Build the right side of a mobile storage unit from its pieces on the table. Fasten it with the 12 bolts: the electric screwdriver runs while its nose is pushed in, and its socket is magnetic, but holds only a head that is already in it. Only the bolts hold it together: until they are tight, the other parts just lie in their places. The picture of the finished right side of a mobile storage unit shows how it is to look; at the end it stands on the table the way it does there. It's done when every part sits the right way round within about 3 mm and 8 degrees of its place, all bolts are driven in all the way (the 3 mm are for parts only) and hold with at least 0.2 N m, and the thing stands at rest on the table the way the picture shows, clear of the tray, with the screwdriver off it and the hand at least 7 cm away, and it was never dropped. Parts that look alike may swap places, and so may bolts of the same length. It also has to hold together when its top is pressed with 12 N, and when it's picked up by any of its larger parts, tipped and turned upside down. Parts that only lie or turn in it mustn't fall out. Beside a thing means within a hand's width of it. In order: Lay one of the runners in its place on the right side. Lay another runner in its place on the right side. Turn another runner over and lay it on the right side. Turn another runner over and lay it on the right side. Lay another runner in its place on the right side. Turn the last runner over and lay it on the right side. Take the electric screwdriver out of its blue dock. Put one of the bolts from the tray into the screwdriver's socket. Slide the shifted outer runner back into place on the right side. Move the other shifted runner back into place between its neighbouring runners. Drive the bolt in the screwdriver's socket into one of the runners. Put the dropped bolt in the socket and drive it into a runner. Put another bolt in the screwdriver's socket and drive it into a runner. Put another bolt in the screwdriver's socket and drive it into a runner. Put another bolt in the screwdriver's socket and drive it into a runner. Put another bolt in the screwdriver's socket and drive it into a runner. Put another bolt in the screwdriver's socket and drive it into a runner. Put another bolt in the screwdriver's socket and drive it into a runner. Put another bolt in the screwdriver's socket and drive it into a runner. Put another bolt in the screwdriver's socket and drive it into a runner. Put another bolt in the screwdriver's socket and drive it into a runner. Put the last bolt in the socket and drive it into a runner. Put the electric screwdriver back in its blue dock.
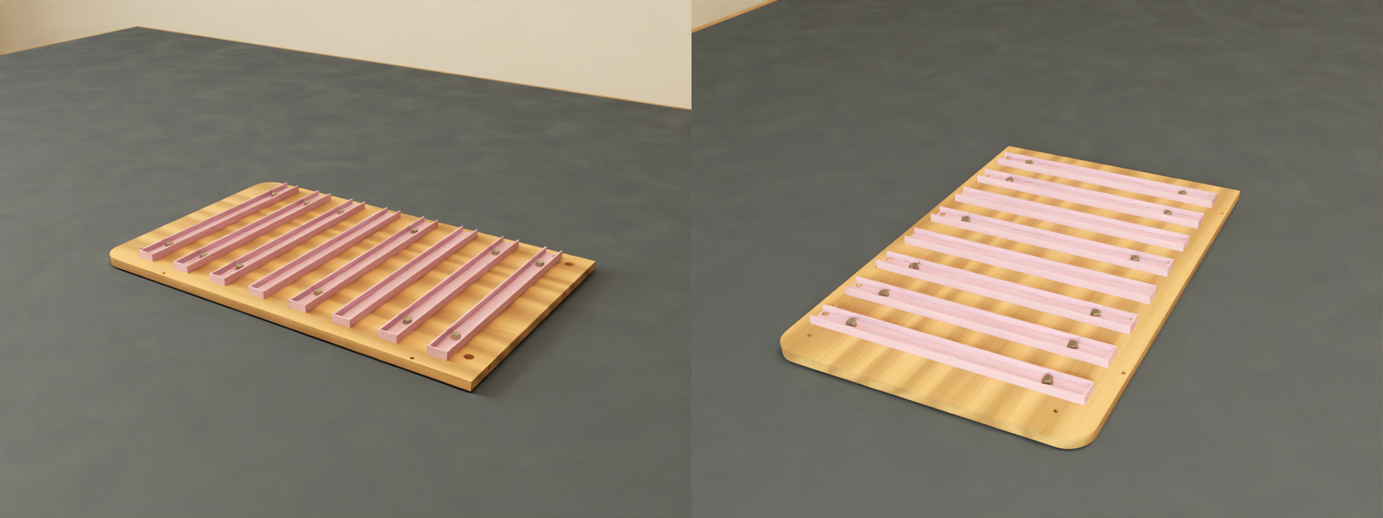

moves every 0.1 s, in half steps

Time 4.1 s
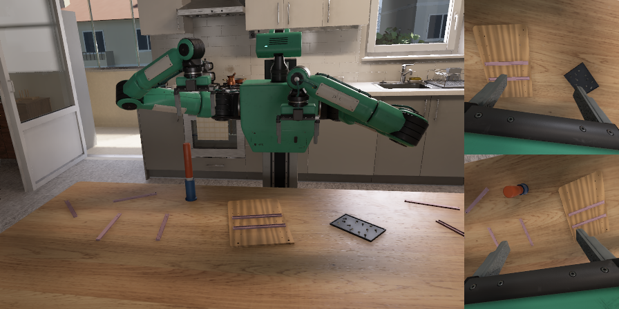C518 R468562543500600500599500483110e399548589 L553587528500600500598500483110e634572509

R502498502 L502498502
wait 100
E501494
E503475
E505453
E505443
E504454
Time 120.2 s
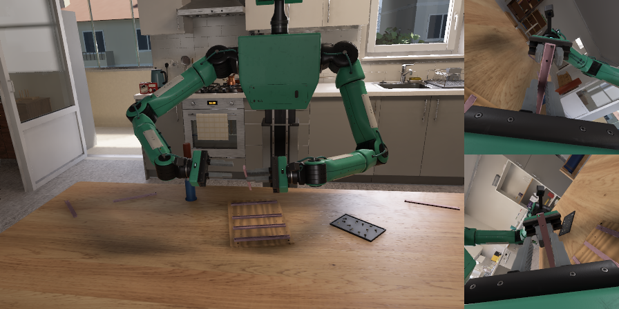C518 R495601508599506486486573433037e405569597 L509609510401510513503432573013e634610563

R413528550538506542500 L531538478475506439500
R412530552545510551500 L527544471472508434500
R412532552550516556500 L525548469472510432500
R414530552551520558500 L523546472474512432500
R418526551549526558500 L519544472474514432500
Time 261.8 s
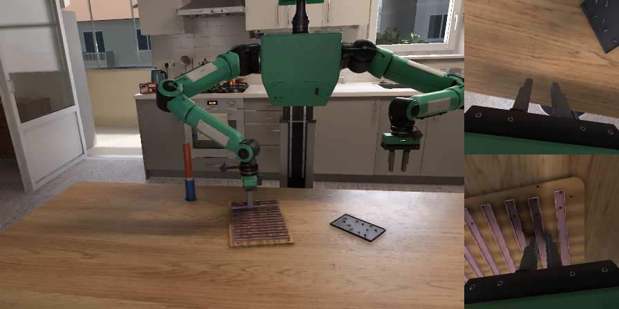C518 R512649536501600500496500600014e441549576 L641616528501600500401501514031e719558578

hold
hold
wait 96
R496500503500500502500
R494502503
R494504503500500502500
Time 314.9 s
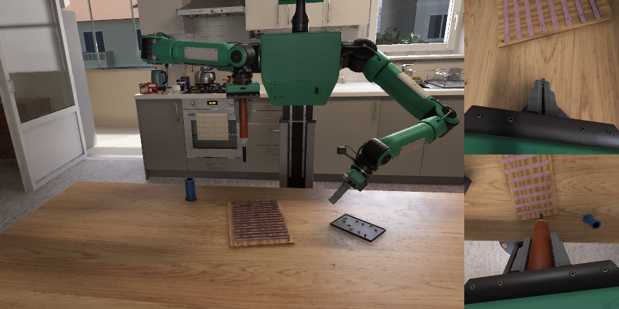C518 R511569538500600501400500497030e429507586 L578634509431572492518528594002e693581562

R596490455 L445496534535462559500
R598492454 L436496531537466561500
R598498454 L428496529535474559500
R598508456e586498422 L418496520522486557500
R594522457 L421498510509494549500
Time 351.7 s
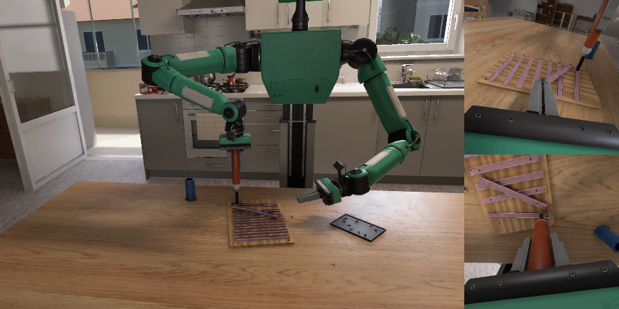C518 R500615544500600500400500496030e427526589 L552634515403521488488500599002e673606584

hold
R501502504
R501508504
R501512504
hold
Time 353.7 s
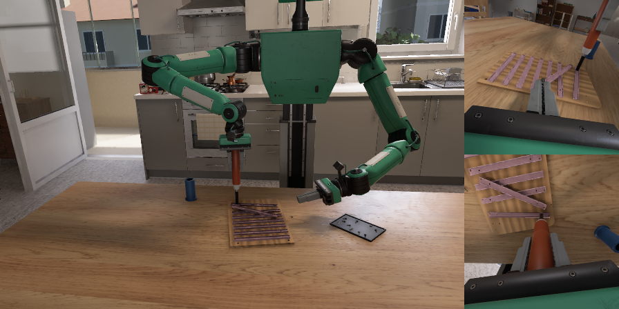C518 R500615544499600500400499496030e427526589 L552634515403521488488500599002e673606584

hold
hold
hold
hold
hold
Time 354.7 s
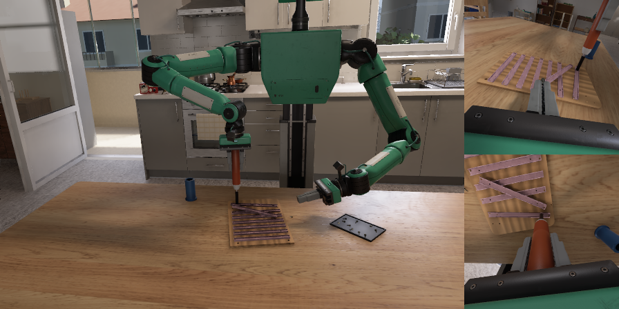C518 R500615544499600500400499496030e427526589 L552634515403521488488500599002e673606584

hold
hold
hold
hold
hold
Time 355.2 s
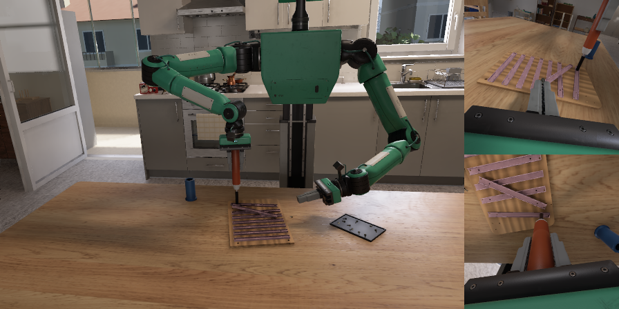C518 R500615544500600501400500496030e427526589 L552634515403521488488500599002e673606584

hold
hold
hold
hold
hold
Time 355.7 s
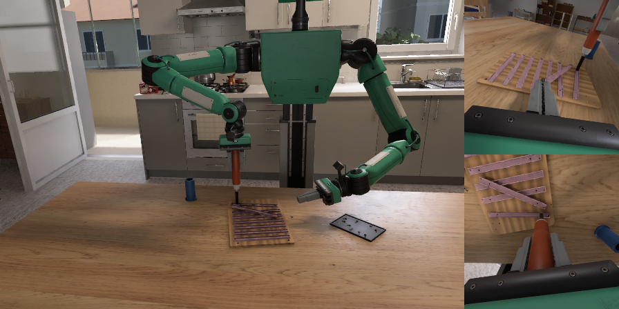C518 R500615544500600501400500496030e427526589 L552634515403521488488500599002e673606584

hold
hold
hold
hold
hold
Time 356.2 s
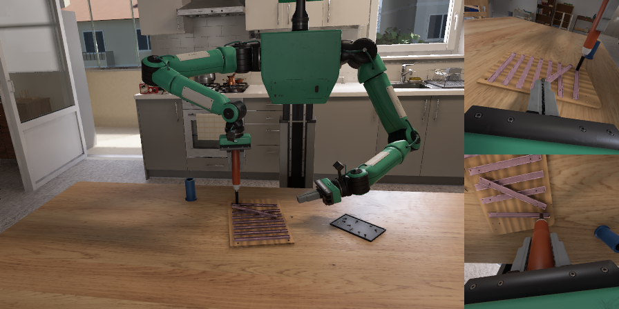C518 R500615544499600500400499496030e427526589 L552634515403521488488500599002e673606584

hold
hold
hold
hold
hold
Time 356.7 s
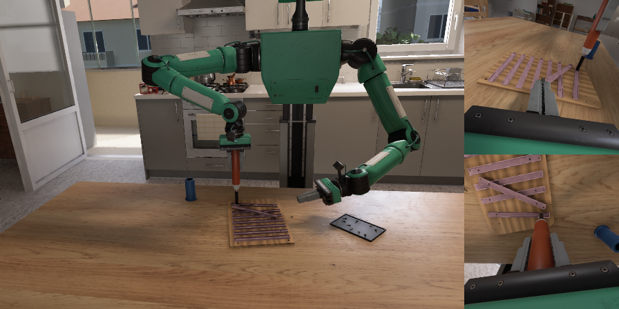C518 R500615544499600501400499497030e427526589 L552634515403521488488500599002e673606584

hold
hold
hold
hold
hold
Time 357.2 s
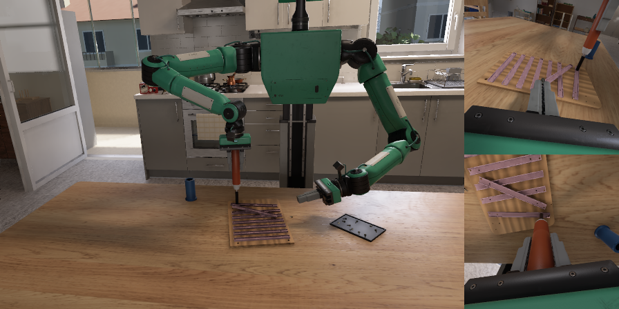C518 R500615544499600501400499496030e427526589 L552634515403521488488500599002e673606584

hold
hold
hold
hold
hold
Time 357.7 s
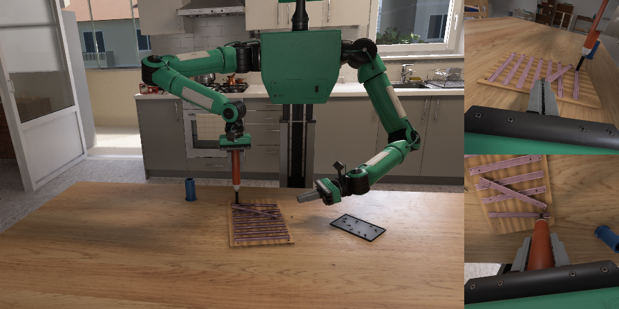C518 R500615544500600501400500496030e427526589 L552634515403521488488500599002e673606584

hold
hold
hold
hold
hold
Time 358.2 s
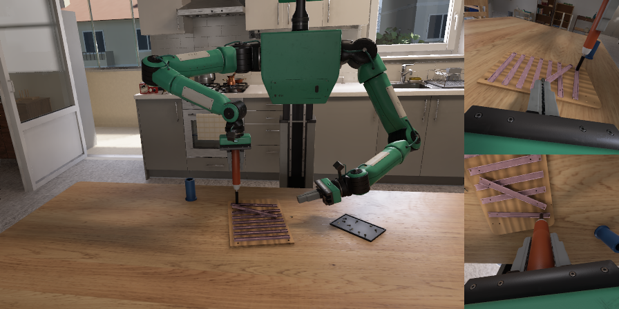C518 R500615544499600500400499496030e427526589 L552634515403521488488500599002e673606584

hold
R501508506
R501506504
hold
R501506504
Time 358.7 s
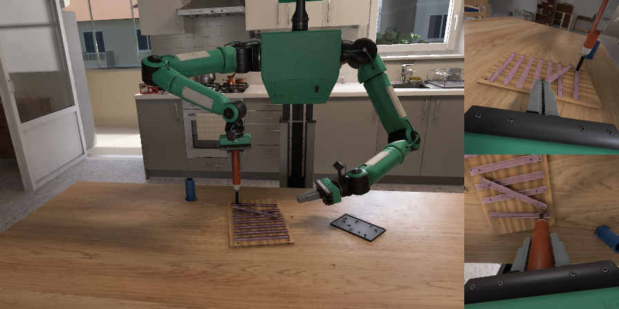C518 R500615544500600500400500496030e427526589 L552634515403521488488500599002e673606584

hold
hold
hold
hold
hold
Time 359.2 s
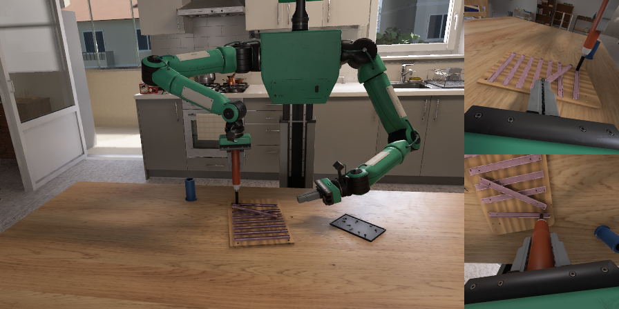C518 R500615544500600500400500496030e427526589 L552634515403521488488500599002e673606584

hold
hold
hold
hold
R501508504
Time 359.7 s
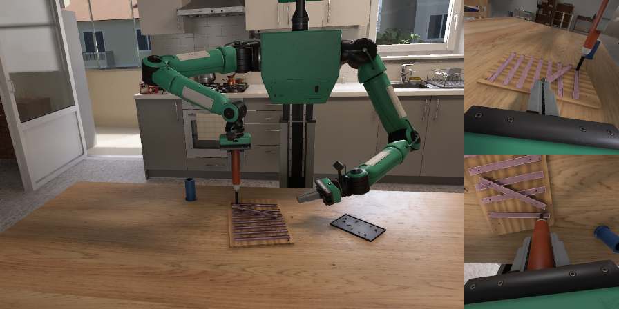C518 R500615544499600500400499496030e427526589 L552634515403521488488500599002e673606584

R501506504
hold
hold
hold
hold
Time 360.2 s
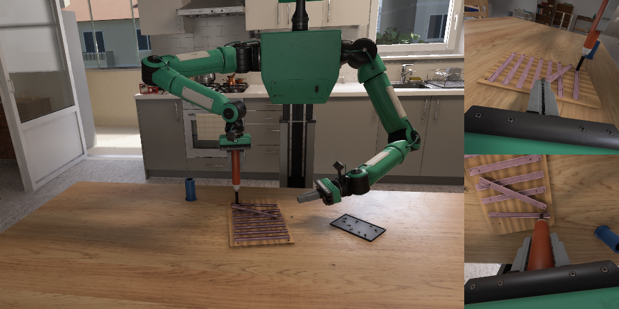C518 R500615544500600500400500496030e427526589 L552634515403521488488500599002e673606584

hold
hold
hold
hold
hold
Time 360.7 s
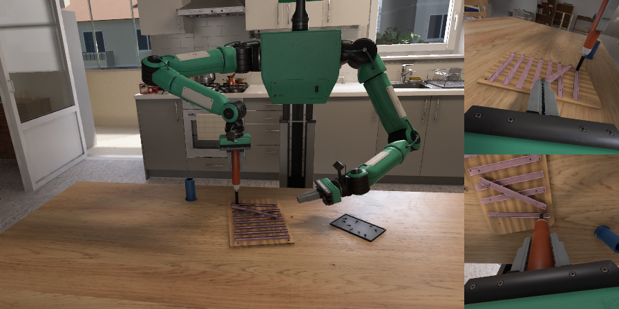C518 R500615544499600500400499496030e427526589 L552634515403521488488500599002e673606584

hold
hold
hold
hold
hold
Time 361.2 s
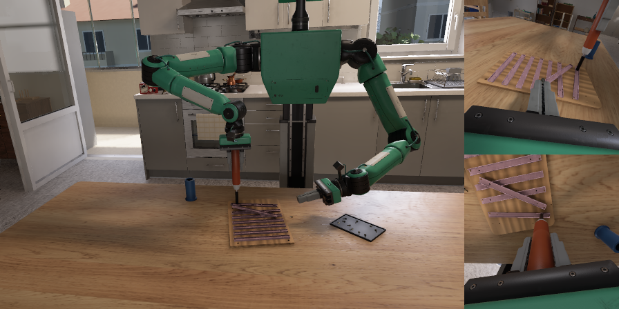C518 R500615544500600500400500496030e427526589 L552634515403521488488500599002e673606584

hold
hold
hold
hold
hold
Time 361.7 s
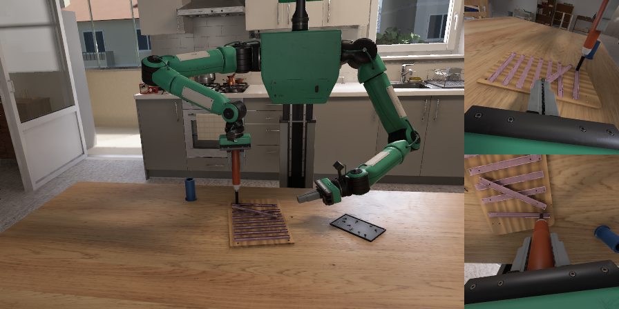C518 R500615544499600500400499497030e427526589 L552634515403521488488500599002e673606584

hold
hold
hold
R503508504
R501506504
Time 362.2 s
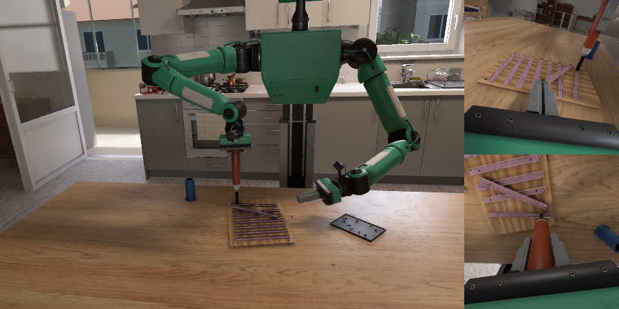C518 R500615544499600500400499496030e427526589 L552634515403521488488500599002e673606584

hold
hold
hold
hold
hold
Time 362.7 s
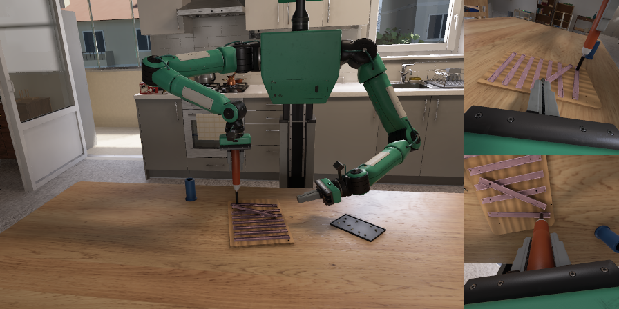C518 R500615544499600500400499496030e427526589 L552634515403521488488500599002e673606584

hold
hold
hold
hold
hold
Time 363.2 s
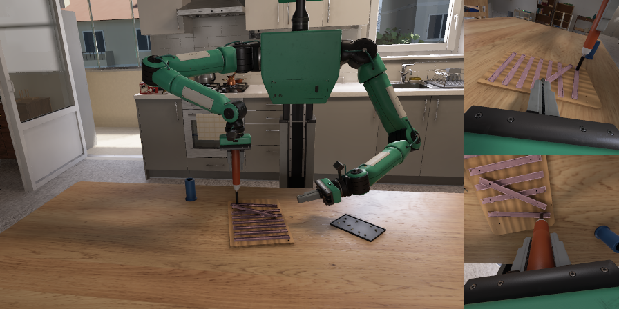C518 R500615544499600500400499496030e427526589 L552634515403521488488500599002e673606584

hold
hold
hold
R501508504
R501506504
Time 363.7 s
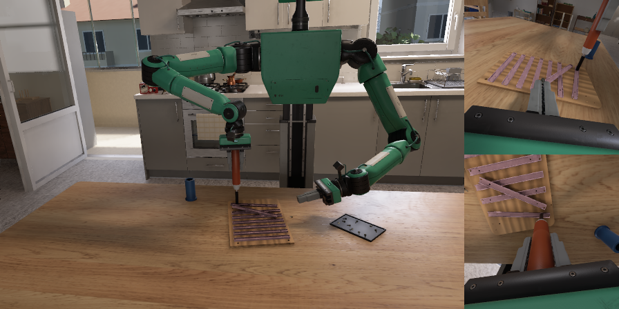C518 R500615544499600500400499496030e427526589 L552634515403521488488500599002e673606584

hold
hold
R501506504
hold
hold
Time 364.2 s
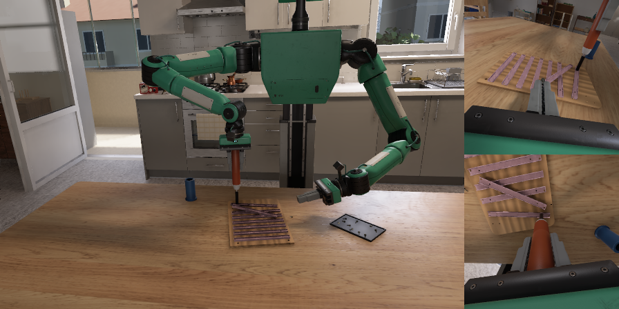C518 R500616544499600500400499496030e427526589 L552634515403521488488500599002e673606584

hold
hold
hold
hold
R501508504
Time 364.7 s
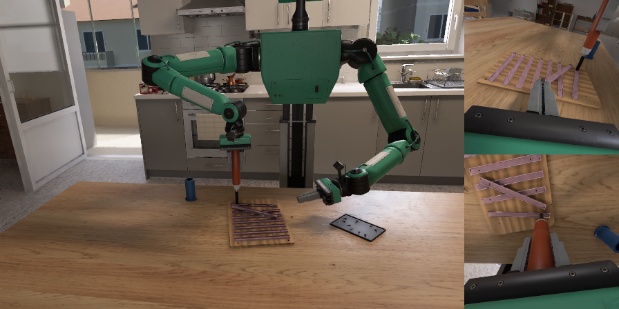C518 R500615544499600500400499496030e427526589 L552634515403521488488500599002e673606584

R501506504
hold
hold
hold
hold
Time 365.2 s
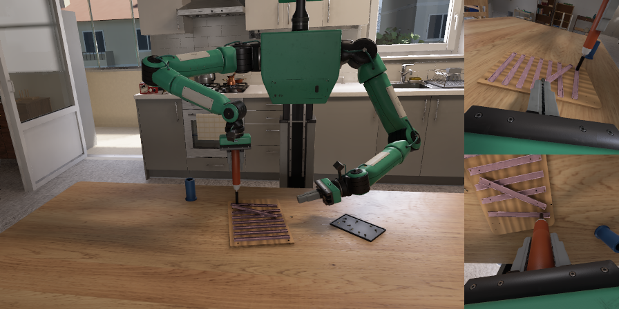C518 R500615544499600500400499496030e427526589 L552634515403521488488500599002e673606584

hold
hold
hold
hold
hold
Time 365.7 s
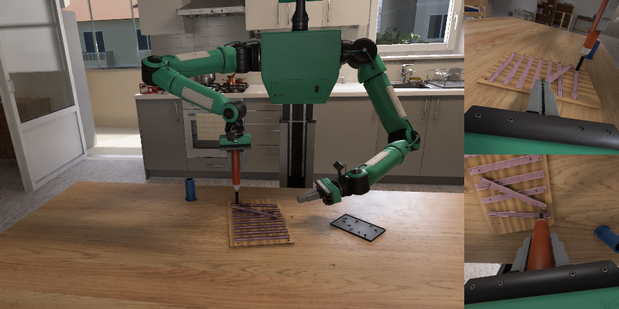C518 R500615544499600500400499496030e427526589 L552634515403521488488500599002e673606584

hold
hold
hold
hold
hold
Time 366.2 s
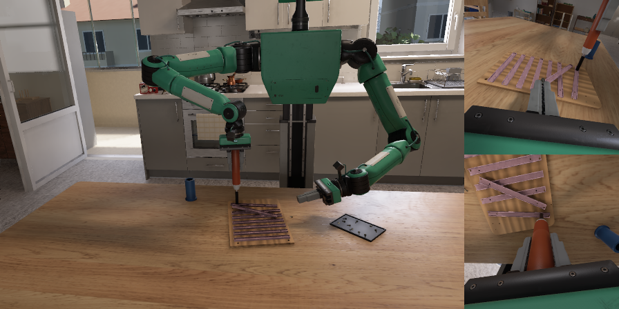C518 R500615544499600500400499496030e427526589 L552634515403521488488500599002e673606584

hold
hold
hold
hold
hold
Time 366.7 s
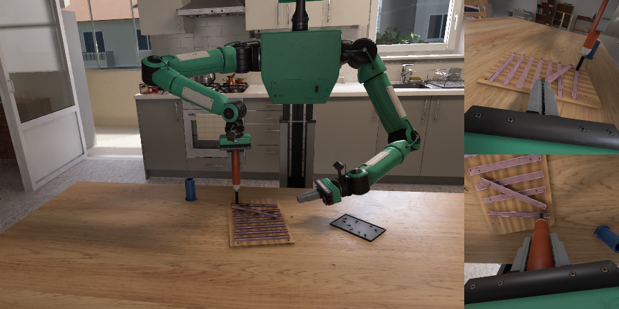C518 R500615544499600500400499496030e427526589 L552634515403521488488500599002e673606584

hold
hold
hold
hold
hold
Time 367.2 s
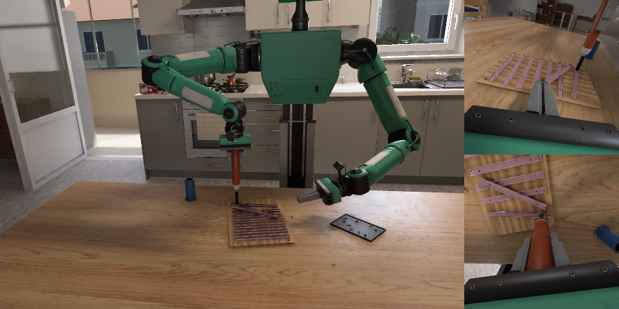C518 R500615544499600500400500496029e427526589 L552634515403521488488500599002e673606584

R501500504
R501494504e502492498
R503490506 Le494504503
R501488506e500492500 L500498502
R501482506 Le500508498
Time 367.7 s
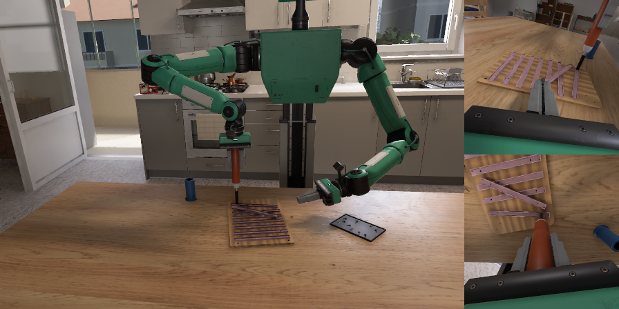C518 R500613544500600500400500496029e426526590 L552634515403521488487500599002e672606585

R503474504e498486500
R503468504
R502452498
R500456502
R500462502
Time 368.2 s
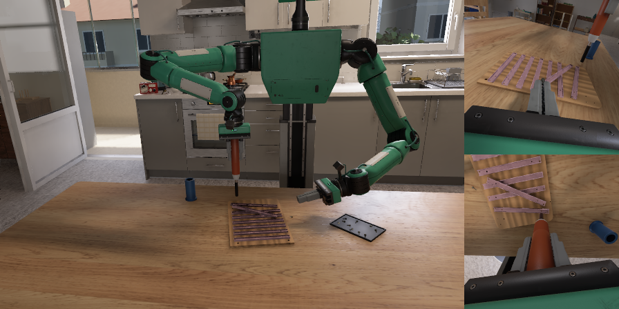C518 R500605545500600501400500496029e425521591 L552634515403521488488500599002e673606585

R503476504
R502488502
hold
hold
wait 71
R500494502
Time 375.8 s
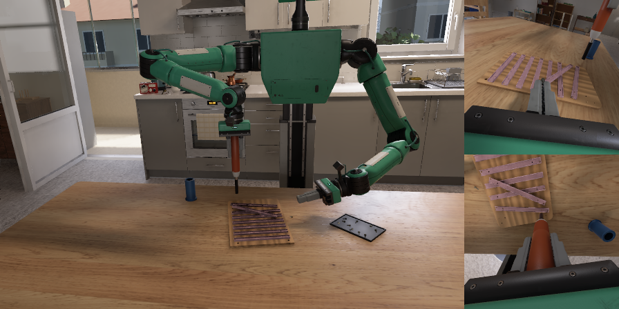C518 R500603545500600501400500496029e425520591 L552634515403521488488500599002e673606585

R500484502
R502472500
R511454494e505476491
R526440487 Le499502496
R552444473500500500500e534472449
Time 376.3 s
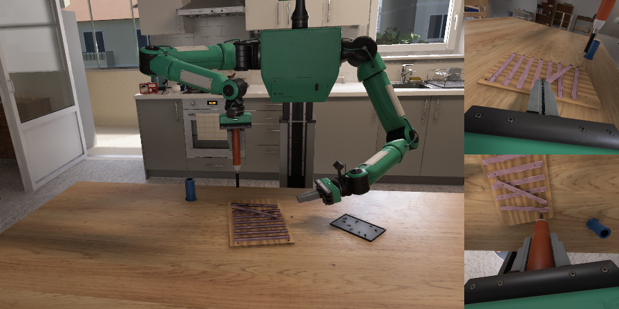C518 R502594543500600501400500497029e426517590 L552634515403521488488500599002e672605585

R576460460
R591468450
R595478451
R594482455500500500500e577492417
R594482455 Le496498501
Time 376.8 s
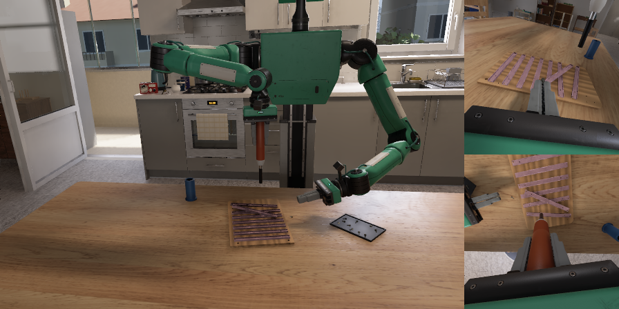C518 R524587531500600502400500496029e442513569 L552634515403521488488500599002e673606585

R594486455e583496431
R594492455
R588496456
R577508462
R554516472
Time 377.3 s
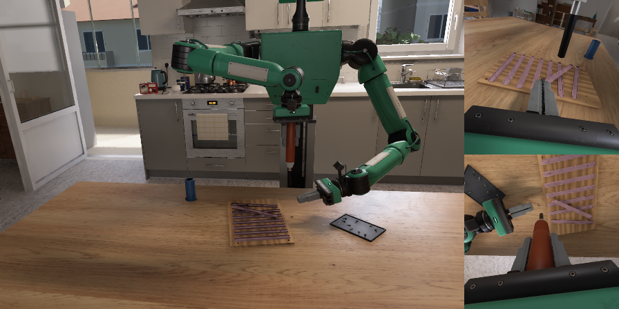C518 R548587519500600502400500497029e464514554 L552634515403521488488500599002e673607584

R530516485500500498500
R511510496
hold
hold
hold
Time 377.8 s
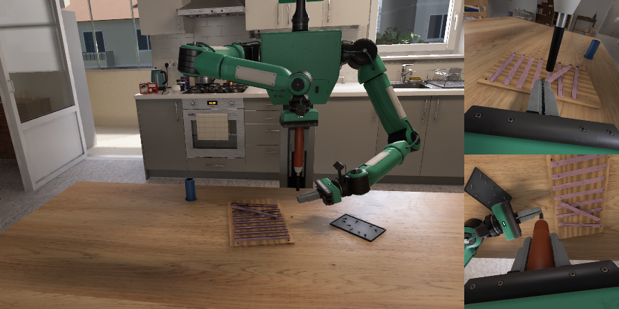C518 R552590517500600502400501497029e468516551 L552634515403521488488500599002e673607585

hold
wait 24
R500502498
R503514493
R503522493
R501518496
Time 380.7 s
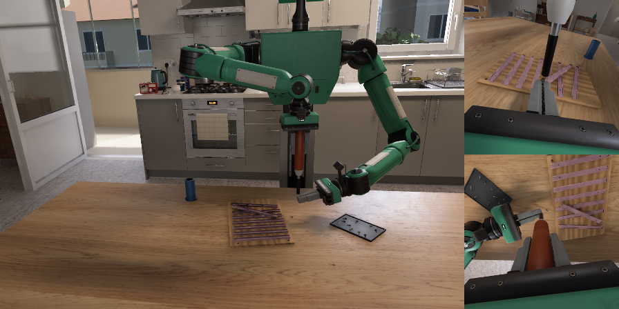C518 R552593516500600502400500496029e469518551 L552634515403521488488500599002e673607584

R500512500
R501510504
R501510504
R501512504e506502497
R501510504 L498492500499500506500
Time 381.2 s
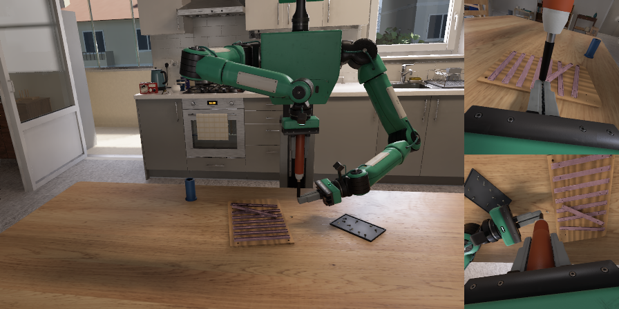C518 R553596515500600502400500497029e470519550 L553635515403522488488500599002e673606584

L496490501497500517500
R499506504 L494492503496500523500
L494492501496498525500
L496494501498498521500
hold
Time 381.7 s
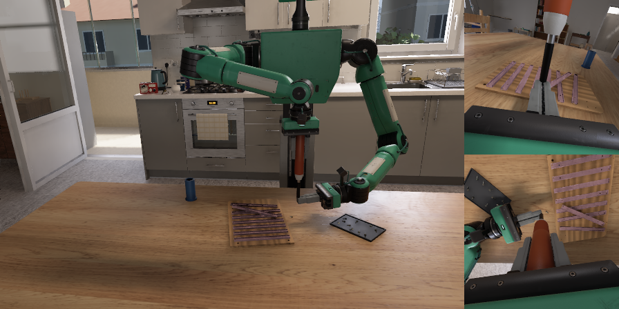C518 R553596515500600502400500496029e470518550 L552635515401505487487500599002e665612592

R500502502 L498494502500500498500
R501496504 L500492502500500488500
R501494504 L502492502502500486500
L500494502501500492500
hold
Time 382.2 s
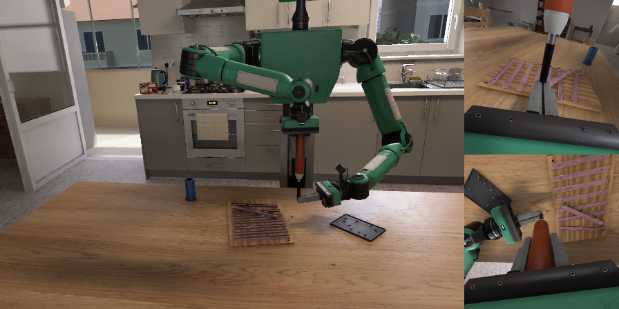C518 R553595515500600502400500497029e469518550 L552634515402513487487500599001e669609589

hold
L500496502
hold
hold
hold
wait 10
